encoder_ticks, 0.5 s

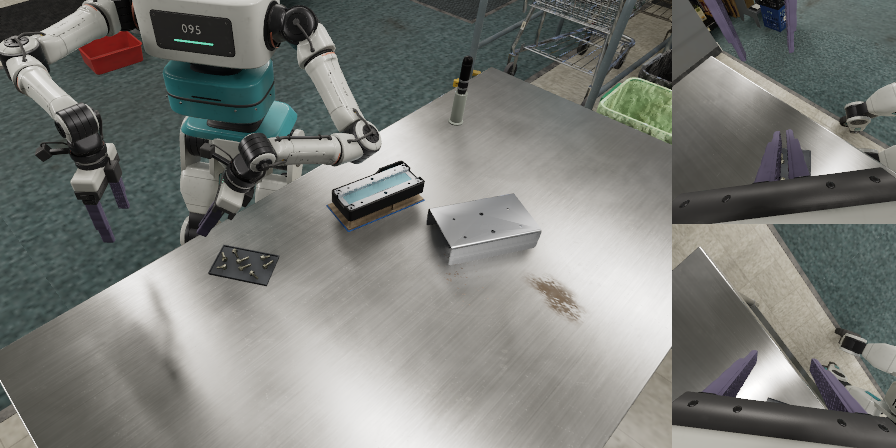R joints 90 15 -91 73 -89 89 -45, 532 -62 913, -1 0 -100, -98 -21 1, 96. L joints 40 39 -35 104 76 -86 -36, 480 124 884, 12 -53 -84, -98 -20 -1, 10. Torso joints 351. Base. Camera 1247 605 1745, -69 -16 -70, -23 97 1
3075,2222,1010,2876,1034,3063,1538,96,2505,2491,1646,3230,2910,1073,1639,10,351,0,0,2048

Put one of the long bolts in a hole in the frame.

3075,2209,1010,2868,1031,3061,1533,96,2494,2505,1655,3241,2914,1077,1643,10,351,0,0,2257
